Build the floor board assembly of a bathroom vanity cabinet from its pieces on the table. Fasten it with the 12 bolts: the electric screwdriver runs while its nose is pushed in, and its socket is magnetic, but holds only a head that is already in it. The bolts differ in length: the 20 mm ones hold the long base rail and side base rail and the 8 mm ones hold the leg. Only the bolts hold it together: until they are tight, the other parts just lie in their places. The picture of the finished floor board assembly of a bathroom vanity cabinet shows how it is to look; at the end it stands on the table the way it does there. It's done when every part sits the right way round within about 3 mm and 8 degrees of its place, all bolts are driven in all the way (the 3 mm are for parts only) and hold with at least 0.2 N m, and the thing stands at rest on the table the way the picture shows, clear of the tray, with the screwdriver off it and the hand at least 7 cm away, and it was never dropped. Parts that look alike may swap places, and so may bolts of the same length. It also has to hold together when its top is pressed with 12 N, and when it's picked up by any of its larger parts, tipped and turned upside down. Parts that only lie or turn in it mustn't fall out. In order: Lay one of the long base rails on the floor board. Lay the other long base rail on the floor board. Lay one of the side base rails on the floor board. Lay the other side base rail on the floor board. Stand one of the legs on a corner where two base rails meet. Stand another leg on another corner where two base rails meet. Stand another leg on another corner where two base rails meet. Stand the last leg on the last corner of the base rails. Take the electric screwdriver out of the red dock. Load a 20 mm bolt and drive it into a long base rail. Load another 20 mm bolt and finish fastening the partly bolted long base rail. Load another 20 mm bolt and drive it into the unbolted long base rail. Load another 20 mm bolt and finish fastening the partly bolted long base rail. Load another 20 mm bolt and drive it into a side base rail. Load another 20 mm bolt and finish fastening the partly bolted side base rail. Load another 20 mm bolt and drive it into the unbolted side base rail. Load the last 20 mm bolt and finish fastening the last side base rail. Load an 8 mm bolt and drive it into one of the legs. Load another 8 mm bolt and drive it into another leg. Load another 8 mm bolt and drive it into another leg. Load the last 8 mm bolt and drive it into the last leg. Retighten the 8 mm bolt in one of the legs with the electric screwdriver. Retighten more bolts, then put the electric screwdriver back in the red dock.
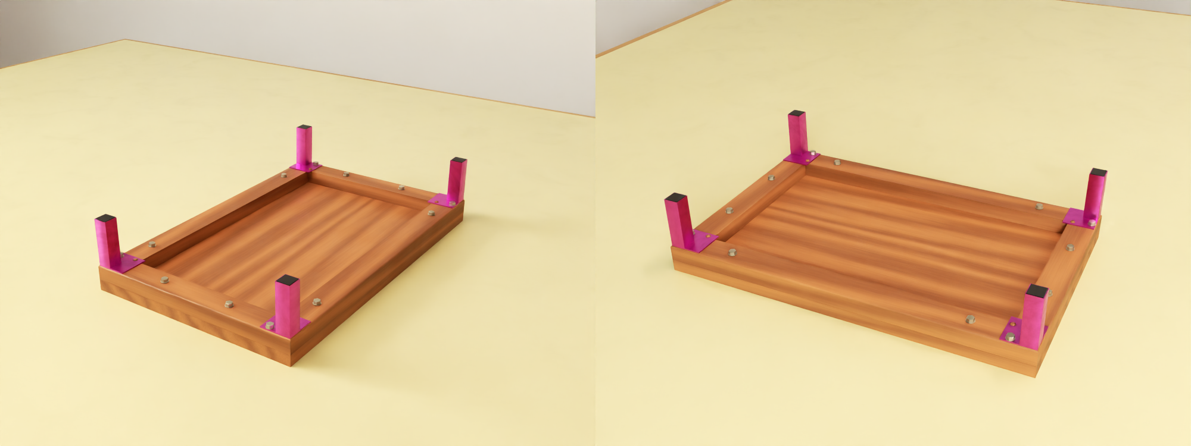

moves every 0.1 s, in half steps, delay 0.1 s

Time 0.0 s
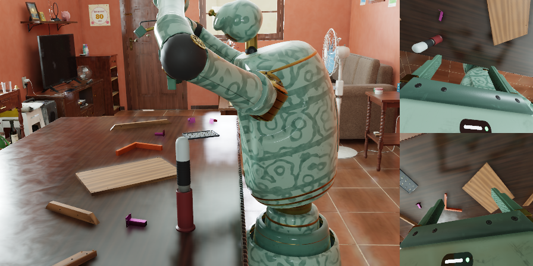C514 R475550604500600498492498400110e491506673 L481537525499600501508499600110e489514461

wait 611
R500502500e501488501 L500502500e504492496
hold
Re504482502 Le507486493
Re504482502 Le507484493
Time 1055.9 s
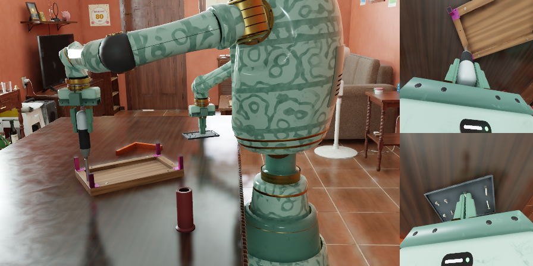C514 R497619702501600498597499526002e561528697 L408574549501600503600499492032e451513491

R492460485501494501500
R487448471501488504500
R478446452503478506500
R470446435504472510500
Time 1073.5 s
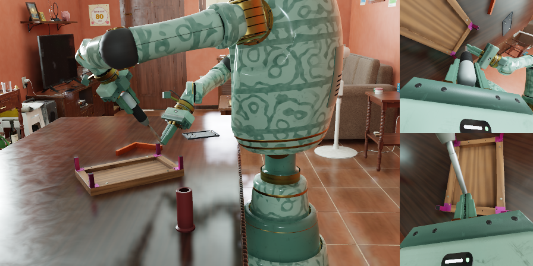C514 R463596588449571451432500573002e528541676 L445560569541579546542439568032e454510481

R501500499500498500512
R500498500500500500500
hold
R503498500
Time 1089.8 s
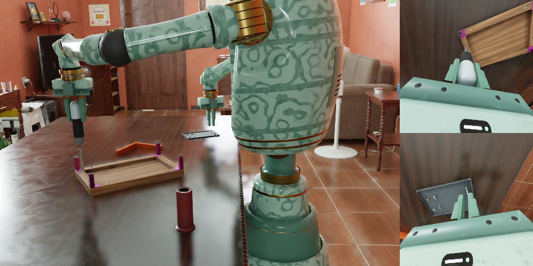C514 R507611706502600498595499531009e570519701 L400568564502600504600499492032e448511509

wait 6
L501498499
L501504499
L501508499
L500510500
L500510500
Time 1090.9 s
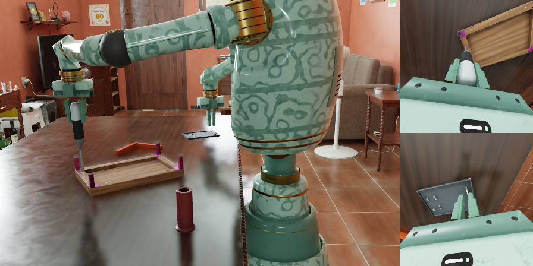C514 R507611706502600498595499531009e570519701 L400570564502600504600499492032e448512509

L501510499
L503514500
hold
L500508500
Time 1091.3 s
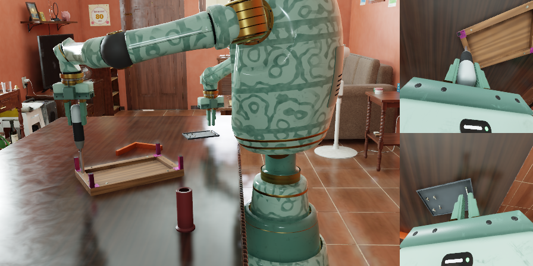C514 R507611706501600498595499531009e570518701 L400572564501600504600499492032e448513509

hold
hold
hold
hold
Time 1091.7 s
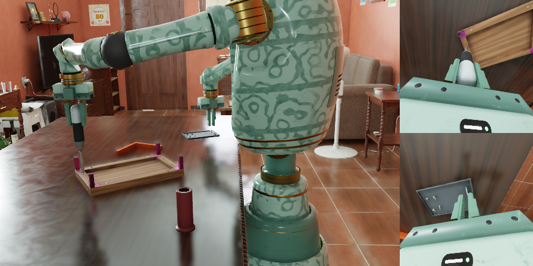C514 R507611706501600498595499531009e570519701 L400572564502600504600499492032e448513510

L501508499e503514500
L501510499
hold
hold
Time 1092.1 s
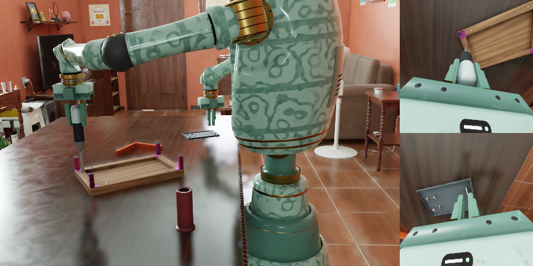C514 R507611706501600498595499531009e570518701 L400572564501600504600499492032e448514510

hold
L501510499
hold
L501510499
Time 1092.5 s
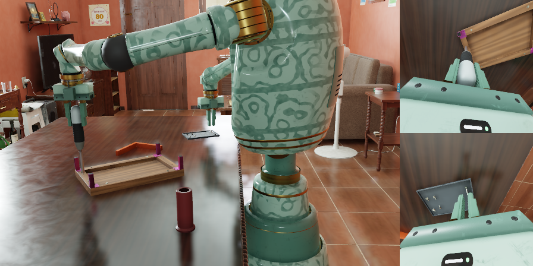C514 R507611706501600498595499531009e570519701 L400572564501600504600499492032e448514510

hold
L500512500
hold
hold
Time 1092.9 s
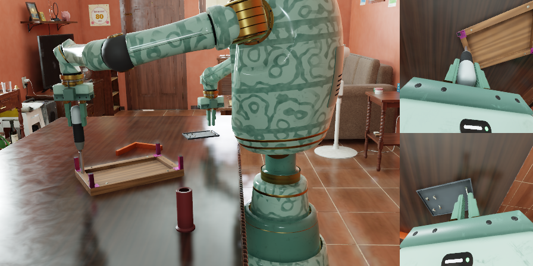C514 R507611706501600498595499531009e570518701 L400572564502600504600499492032e448514510

hold
L501510499
hold
L501510499
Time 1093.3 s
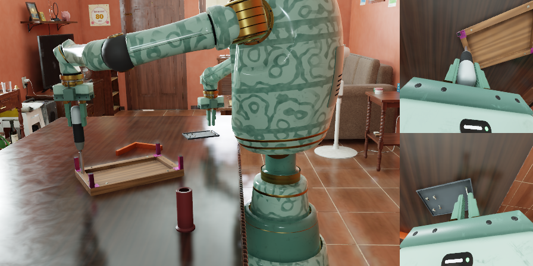C514 R507611706501600498595499531009e570519701 L400572564502600504600499492032e448514510

hold
L501512499
hold
hold
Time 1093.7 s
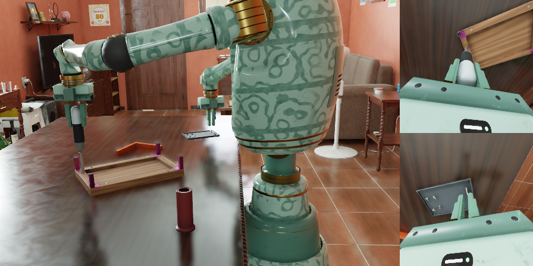C514 R507611706501600498595499531009e570518701 L400573564501600504600499492032e448515510

hold
hold
hold
hold
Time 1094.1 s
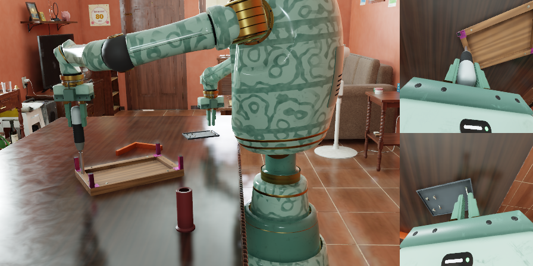C514 R507611706501600498595499531009e570519701 L400573564501600504600499492032e448515510

hold
hold
hold
L501512499
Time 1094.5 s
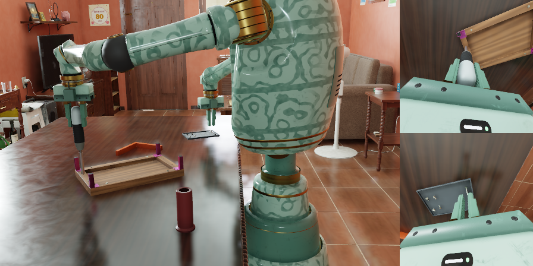C514 R507611706501600498595499531009e570518701 L400573564501600504600499492032e448515510

hold
hold
hold
hold
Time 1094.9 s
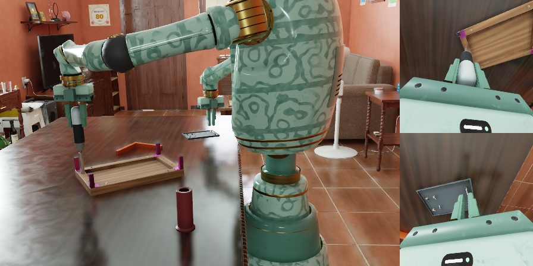C514 R507611706501600498595499531009e570518701 L400573564501600504600499492032e448515510

hold
hold
hold
hold
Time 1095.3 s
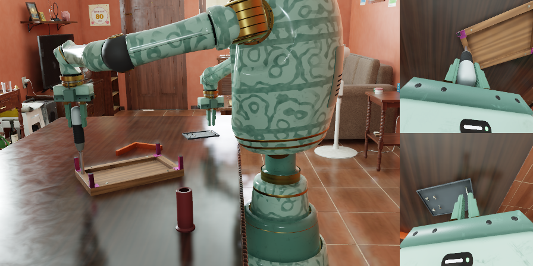C514 R507611706501600498595499531009e570518701 L400573564501600504600499492032e448515510

L501512499
hold
hold
hold
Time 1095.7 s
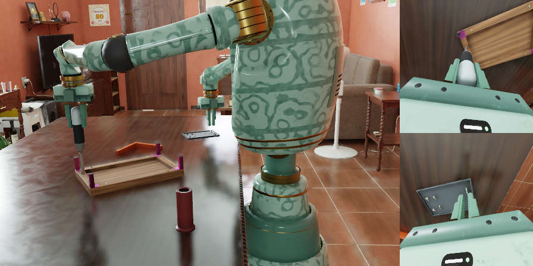C514 R507611706501600498595499531009e570518701 L400573564501600504600499492032e448515510

hold
hold
hold
hold
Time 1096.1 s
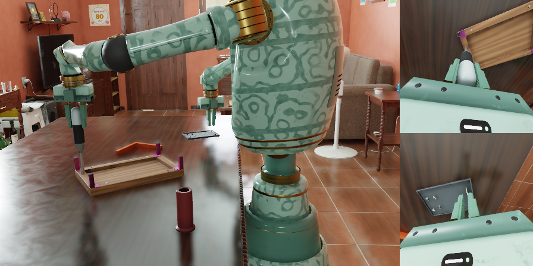C514 R507611706501600498595499531009e570518701 L400573564501600504600499492032e448515510

L500512500
hold
hold
hold
